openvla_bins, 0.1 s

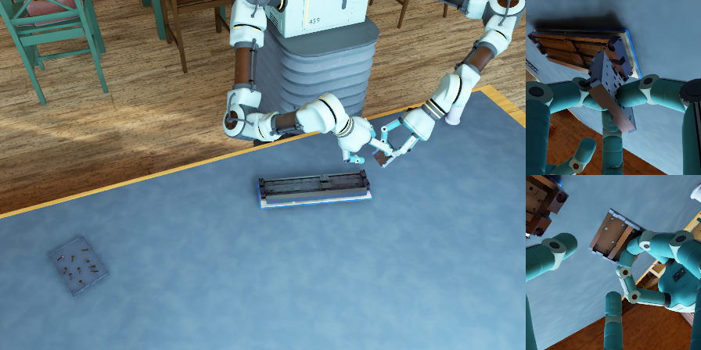R 299 -72 1235, 64 31 70, 68 -66 -32, 71, tips 0 -44 146, 37 22 146, -38 22 146. L 349 -63 1273, -64 67 37, 68 28 68, 2, tips 0 11 130, 6 -5 129, -6 -5 129. Base. Camera 986, 0 -68 -73

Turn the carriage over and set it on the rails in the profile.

128 128 128 128 128 128 129 128 128 128 128 128 128 128 128 128 128 128 128 128 128 128 0 128 129 130 126 130 124 127 127 130 128 128 128
